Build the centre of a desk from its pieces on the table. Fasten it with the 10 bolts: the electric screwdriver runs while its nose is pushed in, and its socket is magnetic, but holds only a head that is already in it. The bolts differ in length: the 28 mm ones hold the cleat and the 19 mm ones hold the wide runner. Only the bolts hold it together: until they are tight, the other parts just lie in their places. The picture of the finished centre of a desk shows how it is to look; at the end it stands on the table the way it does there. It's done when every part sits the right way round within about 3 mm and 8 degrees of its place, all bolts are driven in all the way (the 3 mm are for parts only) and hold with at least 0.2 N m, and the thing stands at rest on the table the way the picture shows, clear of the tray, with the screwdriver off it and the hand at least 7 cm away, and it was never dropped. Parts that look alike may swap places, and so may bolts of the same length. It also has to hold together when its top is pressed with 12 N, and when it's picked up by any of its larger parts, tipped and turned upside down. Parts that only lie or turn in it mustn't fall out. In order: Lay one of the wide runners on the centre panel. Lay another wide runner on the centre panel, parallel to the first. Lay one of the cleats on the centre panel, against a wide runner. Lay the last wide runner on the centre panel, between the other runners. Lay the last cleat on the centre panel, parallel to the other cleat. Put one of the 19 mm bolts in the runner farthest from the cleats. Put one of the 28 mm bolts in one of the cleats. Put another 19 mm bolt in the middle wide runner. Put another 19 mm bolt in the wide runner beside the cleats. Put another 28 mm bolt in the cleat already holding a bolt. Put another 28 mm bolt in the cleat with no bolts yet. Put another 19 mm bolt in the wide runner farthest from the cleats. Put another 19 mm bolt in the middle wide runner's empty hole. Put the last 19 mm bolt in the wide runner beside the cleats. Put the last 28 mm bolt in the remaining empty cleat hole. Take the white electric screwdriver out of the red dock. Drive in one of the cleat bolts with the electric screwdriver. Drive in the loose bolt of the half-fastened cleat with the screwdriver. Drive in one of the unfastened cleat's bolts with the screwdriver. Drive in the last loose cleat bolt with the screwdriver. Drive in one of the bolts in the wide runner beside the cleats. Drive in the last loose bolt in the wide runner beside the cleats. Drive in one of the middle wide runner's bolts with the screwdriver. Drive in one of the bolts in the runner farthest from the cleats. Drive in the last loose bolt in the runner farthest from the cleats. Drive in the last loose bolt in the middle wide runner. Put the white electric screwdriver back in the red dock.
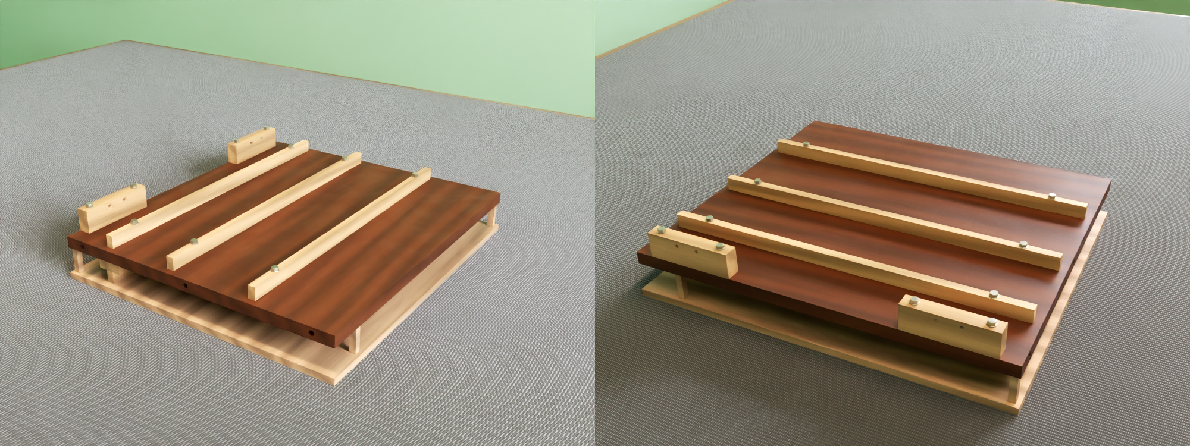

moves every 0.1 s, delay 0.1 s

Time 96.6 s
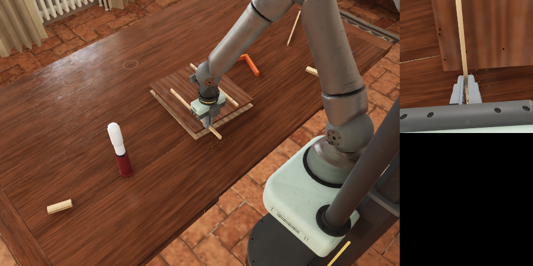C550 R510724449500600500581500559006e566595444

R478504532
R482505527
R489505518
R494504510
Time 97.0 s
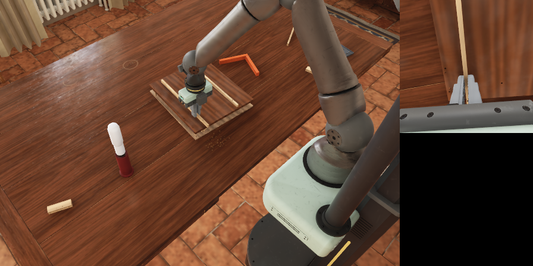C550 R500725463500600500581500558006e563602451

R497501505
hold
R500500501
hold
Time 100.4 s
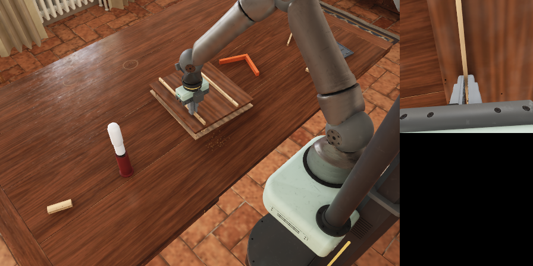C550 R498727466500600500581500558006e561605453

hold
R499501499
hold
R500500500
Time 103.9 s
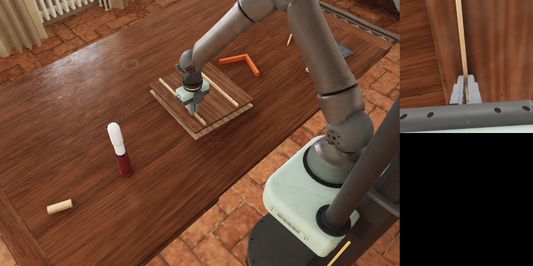C550 R498728466500600500581500558006e561605453

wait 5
R500500500500500500514
hold
hold
hold
R500499500
R500496500
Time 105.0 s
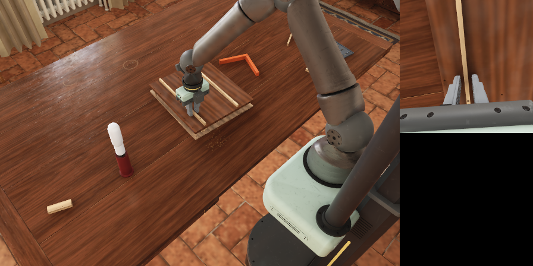C550 R498728466500600500581500558020e561605453

R501492500
R501484500
R501477499e512490496
R500476499
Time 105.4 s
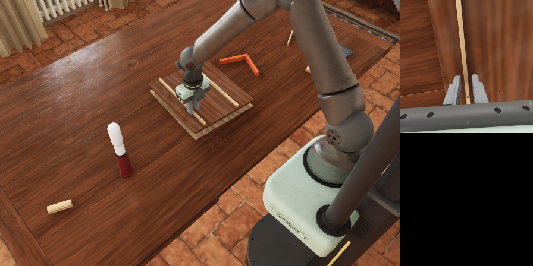C550 R499724466500600500581500558020e563603452

R500481500
R499489500
hold
hold
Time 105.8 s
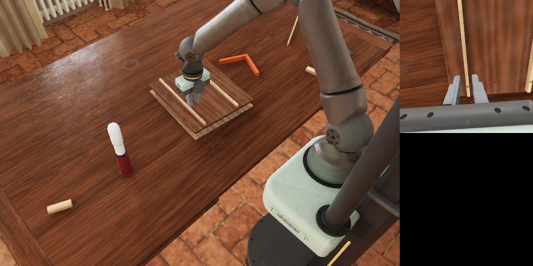C550 R499715466500600500581500558020e567599450

hold
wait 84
R500495500
R500487500
R500477500
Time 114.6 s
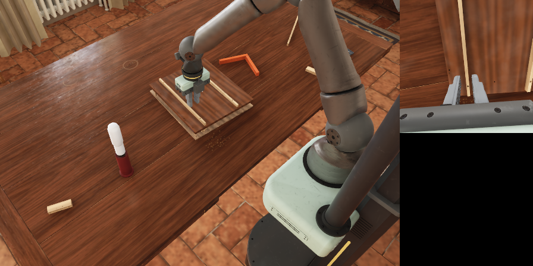C550 R498715466500600500581500558020e567599450

R499467500
R499458500
R501453500
R501450500
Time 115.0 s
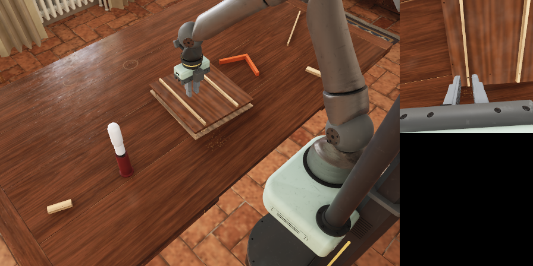C550 R498701466499600500581500558020e572593444

R500449501e514488486
R499450501
R500455503
R500464502
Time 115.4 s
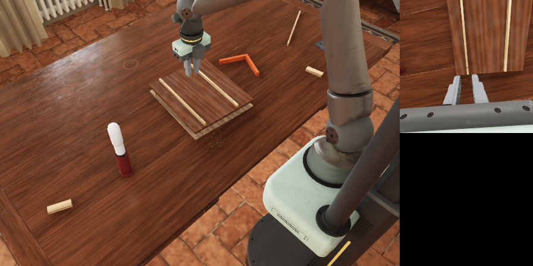C550 R498678466499600500581500558020e578587437

R500475501
R500486500
R500495500
hold
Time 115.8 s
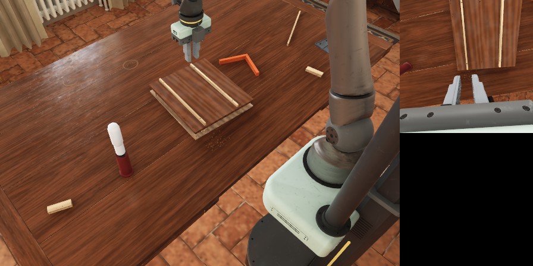C550 R498666467499600500581500558020e580585433

hold
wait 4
B500503500
B500511500
B500521500
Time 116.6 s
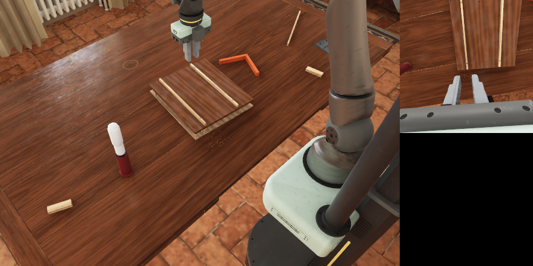C550 R498666466500600500581500558020e578585432

B499530500
B499539500
B500547500
B499553500
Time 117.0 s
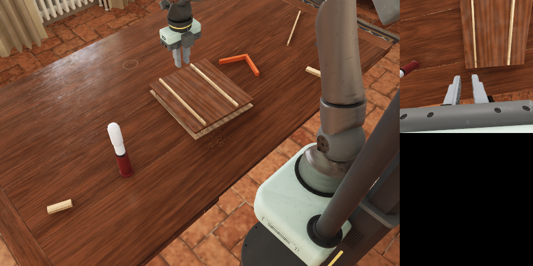C550 R489666458499600500581500558020e570585425

B499558500
B499563500
B499565500
B499566500
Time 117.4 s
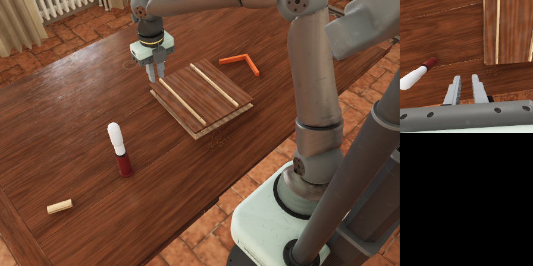C550 R470666441500600500581500558020e551585407

B498566500
B499565500
B500561500
R500500501 B499556500
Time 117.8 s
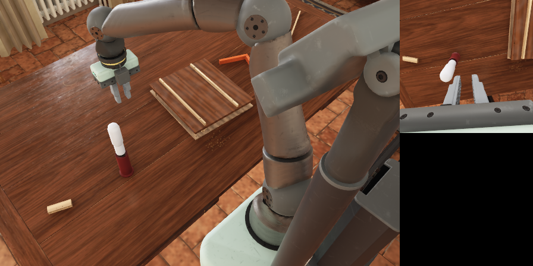C550 R448666421500600500581500558020e529585388

B499550500
B499544500
B499536500
B500528500
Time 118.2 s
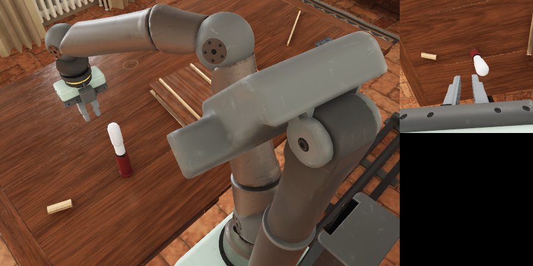C550 R429666404500600500581500558020e509585370

B500518500
B500508500
hold
hold
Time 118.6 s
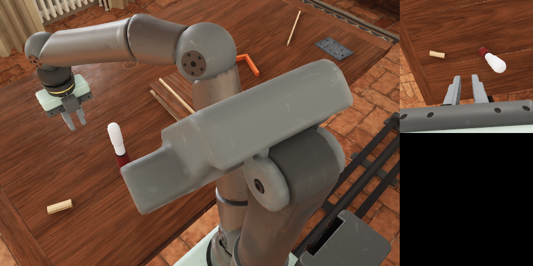C550 R424666399500600500581500558020e505585366

hold
hold
hold
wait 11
R500500500500500500512
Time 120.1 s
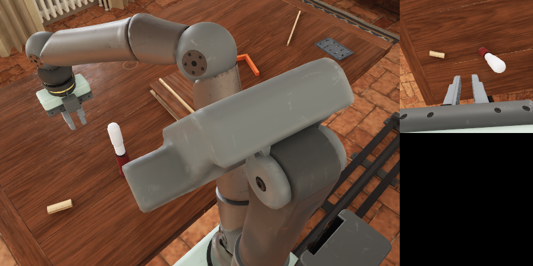C550 R424666400500600500581500558020e505585366

R496501497501501500500
R492504493501502501522
R487511490502503501500
R484519488503505501511
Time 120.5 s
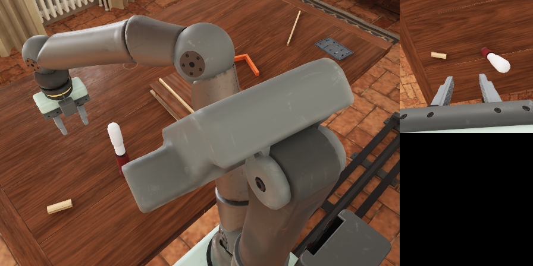C550 R422667398499600502583500557047e504585366

R481528486503505501500
R480534485503505502508
R479540485503505502500
R480544486503505502509
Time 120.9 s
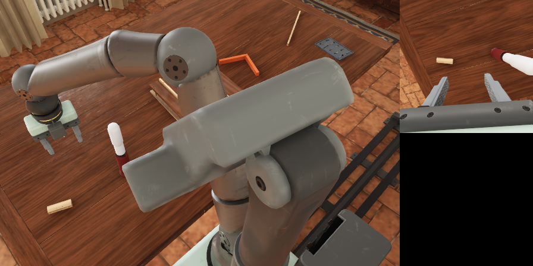C550 R413680391497600506587499550066e497588367

R482544487503505502500
R484542486503505502508e475515505
R484541485503505502500
R483540486503505502506
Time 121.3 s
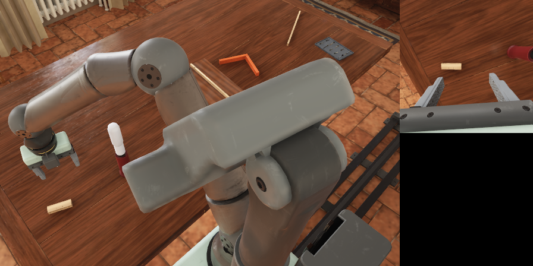C550 R405700385496599511590499543083e486594370

R483539486503505502500
R483539486502505502500
R485536489502504502500
R489532492502502502500
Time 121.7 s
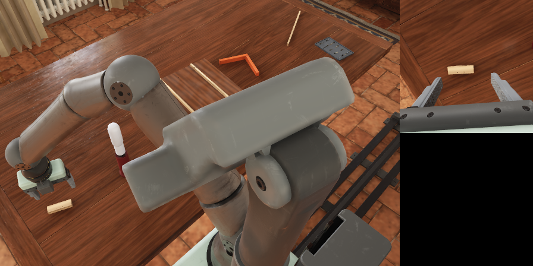C550 R397718379495599515593500536089e472602369

R495523495501501501500
R498513498501501501504
R500506499
hold
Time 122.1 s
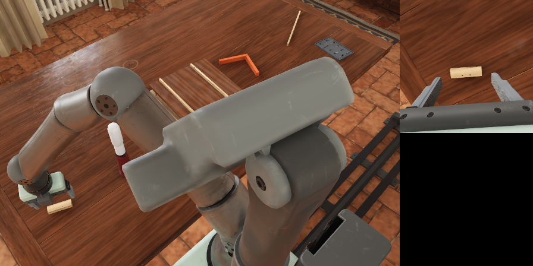C550 R395727377493598517594501534093e465607367

R501501500500500500497
hold
R500500500
hold
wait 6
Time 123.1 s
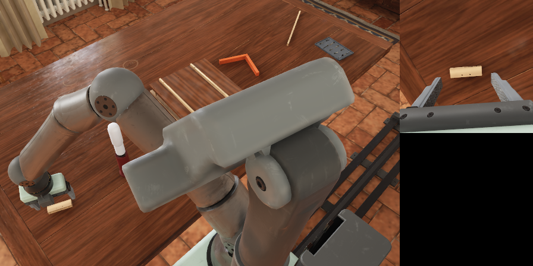C550 R395727377493598517594501534090e465607367

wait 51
B500498500
B500489500
B500474500
B501460500
B501453500
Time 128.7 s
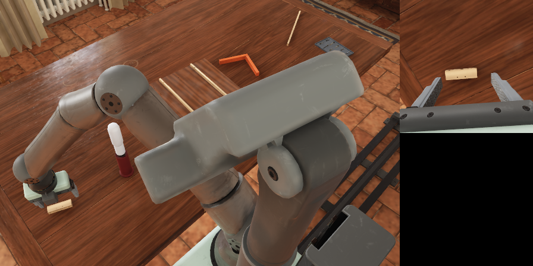C550 R399727380493598517594500534090e469607370

B500454500
B501463500
B501477500
hold
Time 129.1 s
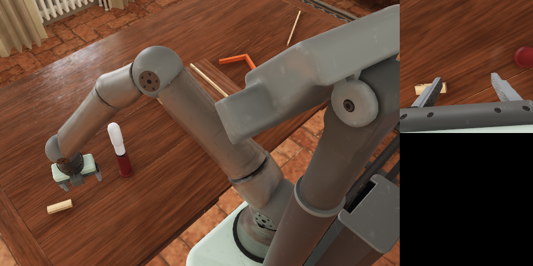C550 R414727394493598517594501534090e484607383

hold
hold
hold
hold
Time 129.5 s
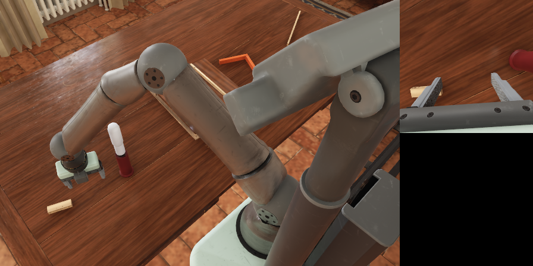C550 R415727395493598517594501534090e485607384

hold
hold
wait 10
R499499499501500500500
R495497496503500501500
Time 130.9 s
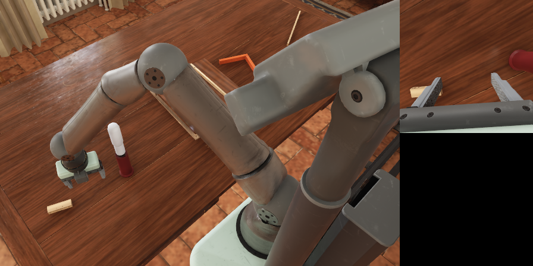C550 R415727395493598517594501534090e485607385

R489496491506500503500
R483496484510500504500
R478496479513500505500
R473496476515500506500
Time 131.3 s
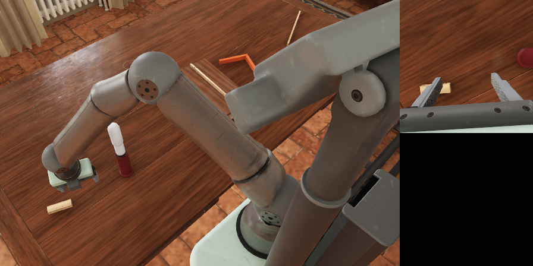C550 R408725389488594531594501534090e479606372

R473498476516500506500
R476502478515500505500
R480506482512500504500e483515470
R486510488508500503500
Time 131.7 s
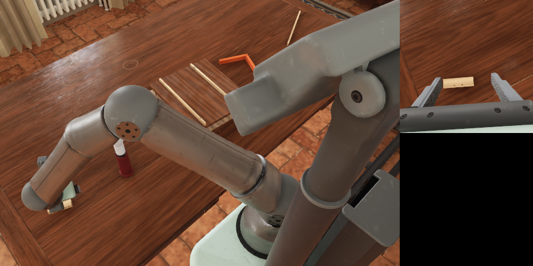C550 R398726380482586549594501534090e473610357

R492512494505500502500
R496511498
R498508500
R499504501
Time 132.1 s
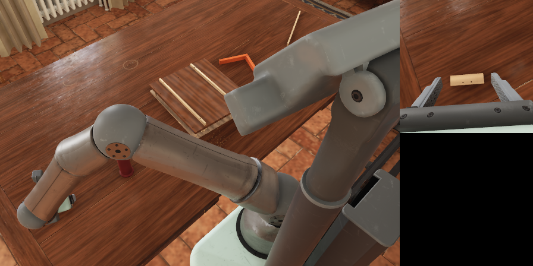C550 R395730378480582554594500534090e468615351

R500501500
hold
hold
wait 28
R500502500
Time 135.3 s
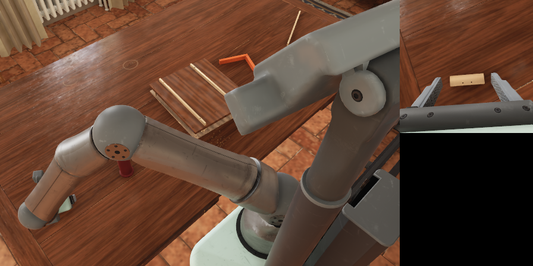C550 R394731378480582554594501534090e467616351

R500505501
R500509501500499501500
R499511501
R500510501
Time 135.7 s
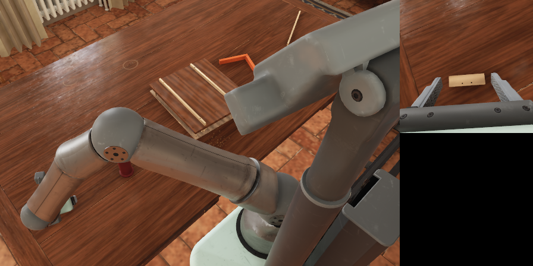C550 R394734378479582554594501534090e466618351

R501507501
R501504500
R500503499
hold
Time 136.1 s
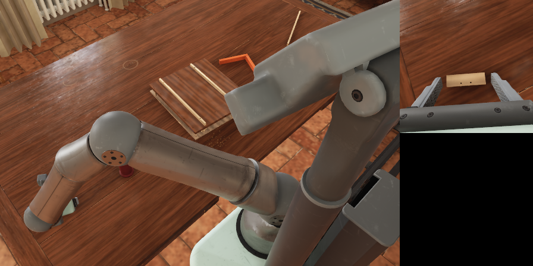C550 R395737379479582554594501534090e465619350

hold
R500500500500500500460
R500500500500500500460
R500500500500500500460
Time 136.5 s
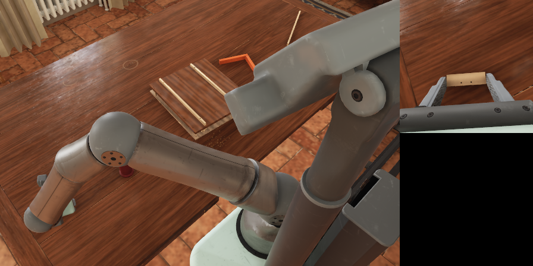C550 R394737378479582554594501535071e465619350

R500501500500500500490
R500500500500500500490
R500500500500500500490
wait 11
R500499500
R500495500
R500490501
R499485501
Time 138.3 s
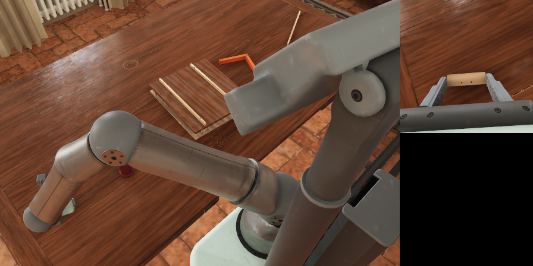C550 R395735378479582554594501535071e465619350

R499484501
R499489501
R500494500
hold
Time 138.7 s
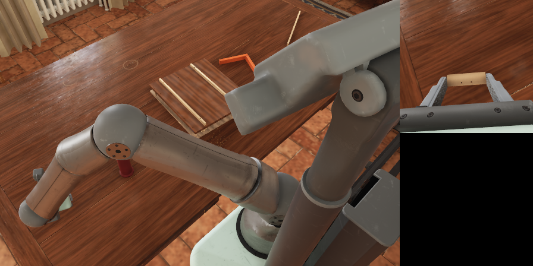C550 R394730379479582554594501535071e468615351

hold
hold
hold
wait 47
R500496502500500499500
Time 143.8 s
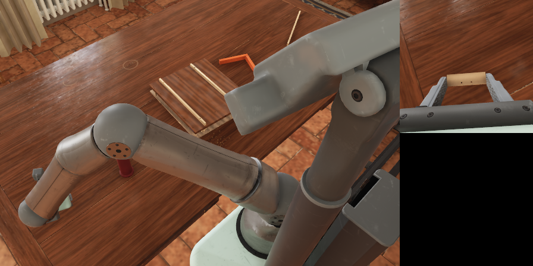C550 R394729379479582554594501535071e468615351

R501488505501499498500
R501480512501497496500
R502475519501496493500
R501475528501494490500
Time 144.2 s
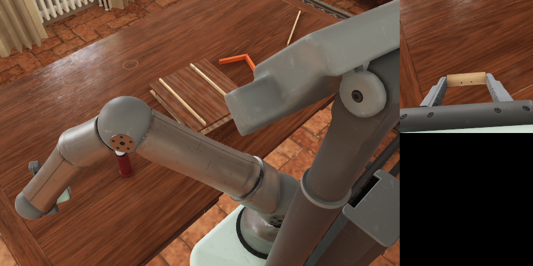C550 R395723383481582554593496538071e470612353

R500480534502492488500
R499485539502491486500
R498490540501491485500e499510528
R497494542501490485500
